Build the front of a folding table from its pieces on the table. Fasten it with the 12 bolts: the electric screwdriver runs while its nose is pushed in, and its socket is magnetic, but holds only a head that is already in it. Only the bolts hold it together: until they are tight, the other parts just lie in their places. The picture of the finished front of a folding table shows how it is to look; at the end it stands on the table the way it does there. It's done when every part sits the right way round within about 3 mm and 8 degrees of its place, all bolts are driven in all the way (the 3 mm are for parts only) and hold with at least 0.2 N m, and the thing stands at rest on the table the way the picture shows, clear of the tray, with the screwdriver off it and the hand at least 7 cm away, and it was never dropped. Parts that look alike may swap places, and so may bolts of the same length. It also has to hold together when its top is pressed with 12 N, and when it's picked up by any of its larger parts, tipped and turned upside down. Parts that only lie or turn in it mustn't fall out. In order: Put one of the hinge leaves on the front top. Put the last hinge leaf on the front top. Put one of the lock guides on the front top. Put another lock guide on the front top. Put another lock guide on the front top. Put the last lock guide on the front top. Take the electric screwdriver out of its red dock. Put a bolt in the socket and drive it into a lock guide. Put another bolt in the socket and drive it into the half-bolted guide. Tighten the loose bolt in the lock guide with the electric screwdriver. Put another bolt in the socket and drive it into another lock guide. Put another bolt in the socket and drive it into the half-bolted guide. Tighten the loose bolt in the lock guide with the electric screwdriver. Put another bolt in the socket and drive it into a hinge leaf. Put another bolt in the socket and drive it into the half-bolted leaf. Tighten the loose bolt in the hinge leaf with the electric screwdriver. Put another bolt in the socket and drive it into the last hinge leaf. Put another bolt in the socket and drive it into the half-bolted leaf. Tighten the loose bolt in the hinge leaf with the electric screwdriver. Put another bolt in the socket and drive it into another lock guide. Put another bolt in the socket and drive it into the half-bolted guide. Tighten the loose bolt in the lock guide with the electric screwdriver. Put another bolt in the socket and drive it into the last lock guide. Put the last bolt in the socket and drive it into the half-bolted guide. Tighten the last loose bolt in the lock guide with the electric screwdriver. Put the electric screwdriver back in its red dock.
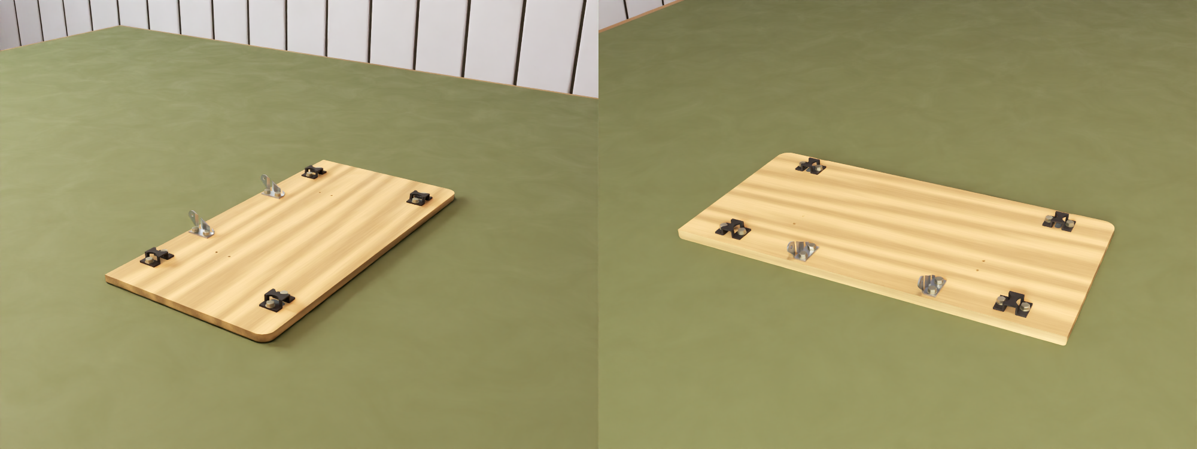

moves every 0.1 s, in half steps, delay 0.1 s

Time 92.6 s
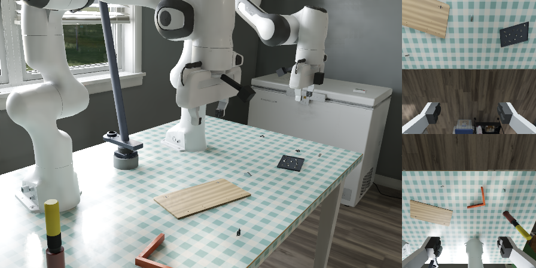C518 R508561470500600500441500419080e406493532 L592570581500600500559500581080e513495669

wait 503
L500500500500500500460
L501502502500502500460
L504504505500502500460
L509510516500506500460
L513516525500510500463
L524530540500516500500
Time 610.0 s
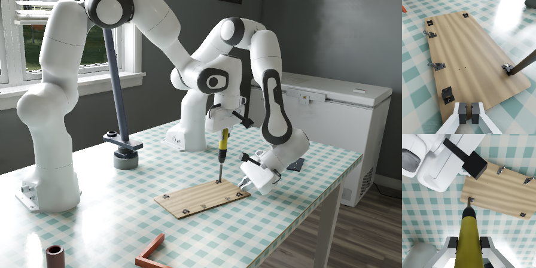C518 R527612589499600500441500419029e433503546 L544653573425563481476500597007e545524641

hold
hold
hold
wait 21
R497510500
R499504498
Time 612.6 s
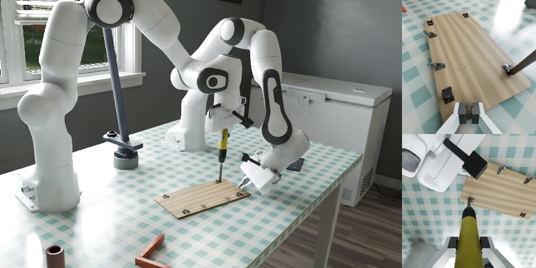C518 R527612589499600500441499419029e433503546 L544653573425563481476500597007e545524641

R499496498
R499488498
R498480501
R500468500
R501462502 L497512502
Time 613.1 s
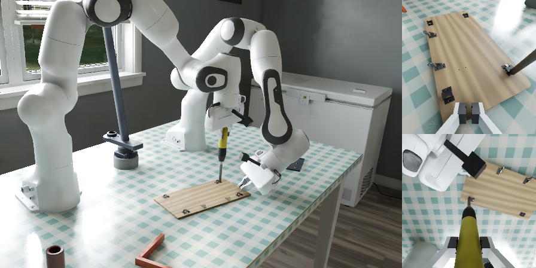C518 R527610588500600500441500419029e431502546 L544653573425563481476500597007e545524641

R502466499 L497508502
R503470500 L497502502
R502476499 L497492502
R500484500 L501478504496504498500
L511462509488510497500
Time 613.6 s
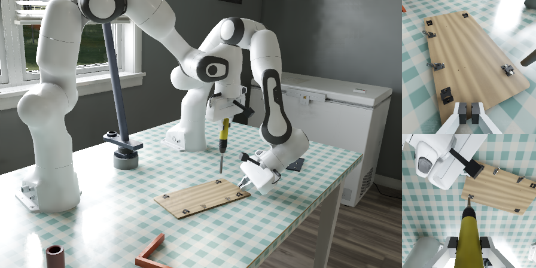C518 R527602589500600500441500419029e428500546 L544653573425563481476500597007e545523641

L522456521479516495500
L531452529474520494500
L538452536473524493500
L546456536473524493500
L550458538473524493500
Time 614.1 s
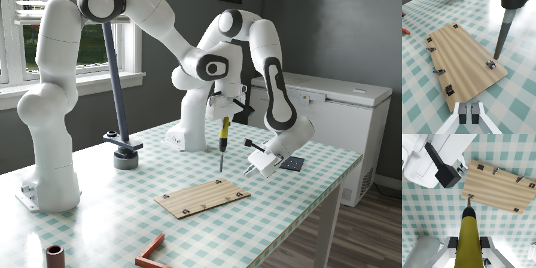C518 R527602588500600500441500419029e428500546 L550641579425563481491519598007e543515648

L548460539474524494500
L548460539474524491500
L548464542474524491500
L548466542474524491500
L549468541474524491500
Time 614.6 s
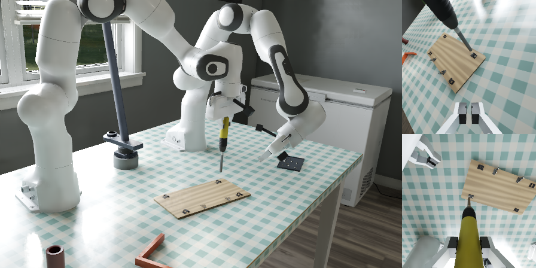C518 R527602589500600500441500419029e428500546 L562631590426565481515543589007e541510657

L551466540475524489500
L552466541476524488500
L550470543476524488500
L548474542478524486500
L549476544478526486500
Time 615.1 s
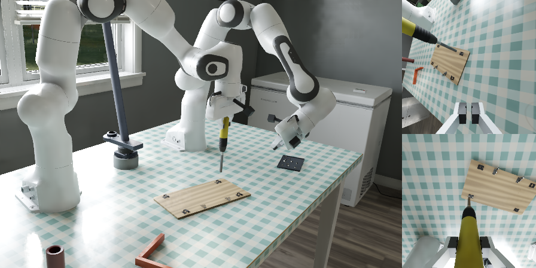C518 R527602589500600500441500419029e428500546 L575622601429568482539559570007e540507663

L548478547479526485500
L551484550480524482500
L548490549480526482500
L547498548482526481500
L545506546483526480500
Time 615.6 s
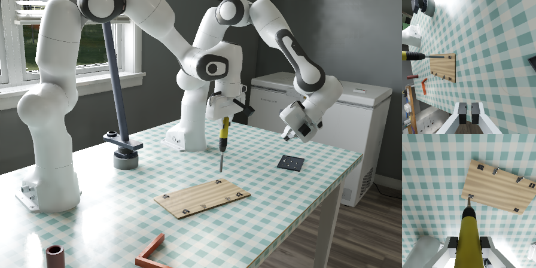C518 R527602589500600500441500419029e428500546 L588617613436575483563563546007e539504668

L543512546485526479500
L540522545488526479500
L536530543489526478500
L530538542490526475500
L525542539491526474500
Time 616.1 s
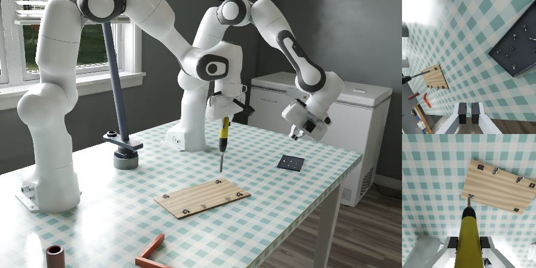C518 R527602589500600500441500419029e428500546 L599622626448584487582554519007e540504671

L521546532491526474500
L518550529494526475500
L520550528496526474500
L520546528497526472500
L518546529497524472500
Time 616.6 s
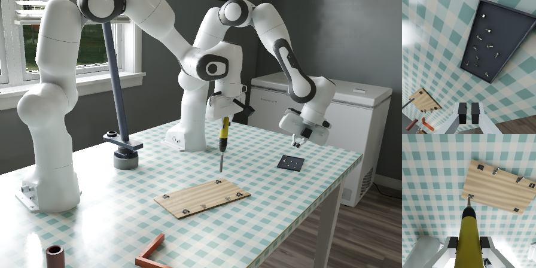C518 R527602589500600500441500419029e428500546 L605632634463593491593536496007e541505672

L514546527500524473500
L513546525502524472500
L513542518503522473500
L509538516502520476500
L505532511503516480500
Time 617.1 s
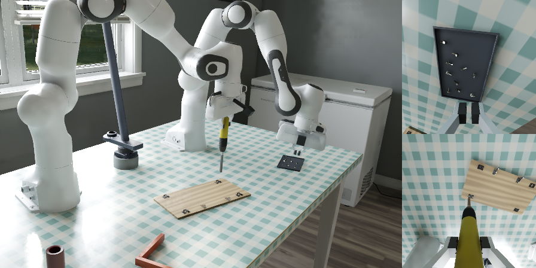C518 R527602589500600500441500419029e428500546 L609644641486599496596513473007e544507671

L505526506503512483500
L504520502503508488500
L500514500
hold
L500504500
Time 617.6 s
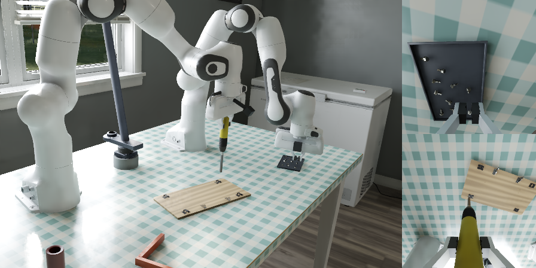C518 R527602589500600500441500419029e428500546 L611651643500600500592500462007e547510669

hold
hold
hold
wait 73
L500504500
L500514500500502500500
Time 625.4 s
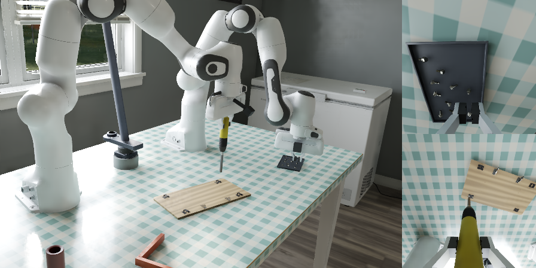C518 R527602589500600500441500419029e428500546 L611652643500600500593500462007e548510669

L498524501
L500522500500502500500
L500512500
hold
hold
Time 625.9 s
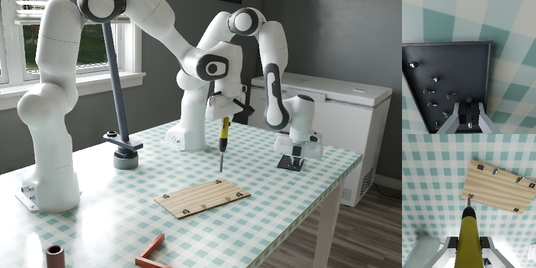C518 R527602589500600500441500419029e428500546 L611656643500600500592500461007e550513668

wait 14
L500502500
L500502500500500500497
hold
hold
L500500500500500500497
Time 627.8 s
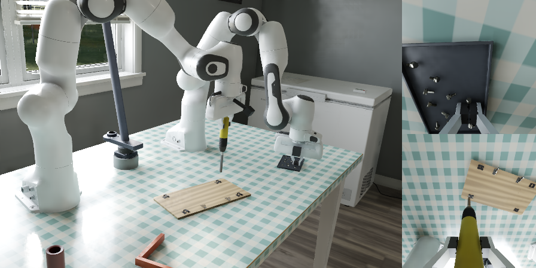C518 R527602589500600500441500419029e428500546 L611656643500600500592500461002e551513668

hold
hold
hold
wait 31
R502496499 L500498500
R503492498500498500500 L500494500
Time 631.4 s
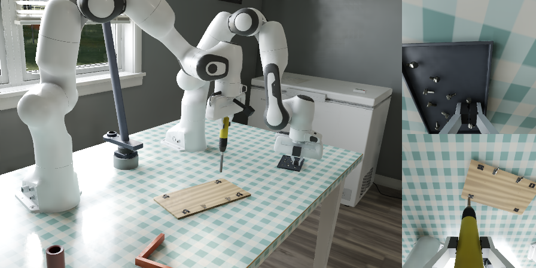C518 R527602589500600500441500419029e428500546 L611656643500600500592500461002e551513668

R506484491500496500500 L500486500498498501500
R509476486500494500500 L499480498498494504500
R520462476500492500500 L491478491497486507500
R528448467500488500500 L483480483495478511500
R532440462502486499500 L474482477495472513500
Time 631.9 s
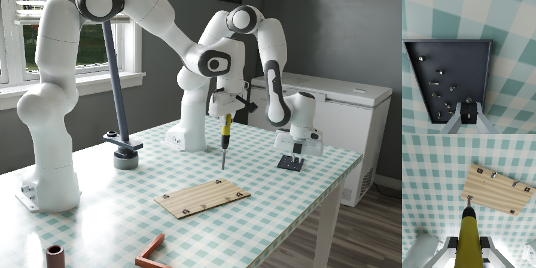C518 R529597586500600500445500417029e427500546 L610652642498600499594502466002e548511669

R528444467502486499500 L467482475494470516500
R523456474500488500500 L465484471496468518500
R516470481500492500500 L466486470496468518500
R511482487500496500500 L465488468497468520500
R507488493 L466486470497468520500
